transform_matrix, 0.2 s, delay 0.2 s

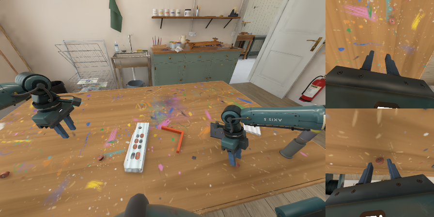R 318 -369 798, -36 -20 -91, 47 -88 1, 40. L 497 303 910, 0 0 -100, -98 20 0, 33. Base. Camera 115 -16 1263, 79 -14 -60, -18 -98 0
right matrix: 0.808 0.470 -0.356 0.318 0.428 -0.883 -0.195 -0.369 -0.406 0.005 -0.914 0.798; gripper: 0.040
left matrix: -0.203 -0.979 -0.005 0.497 -0.979 0.203 -0.002 0.303 0.003 0.005 -1.000 0.910; gripper: 0.033
base: 0.000 0.000 0.000

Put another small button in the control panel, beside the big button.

right matrix: 0.802 0.469 -0.370 0.316 0.425 -0.883 -0.199 -0.371 -0.420 0.002 -0.907 0.777
left matrix: -0.203 -0.979 -0.007 0.496 -0.979 0.203 -0.002 0.303 0.003 0.007 -1.000 0.908
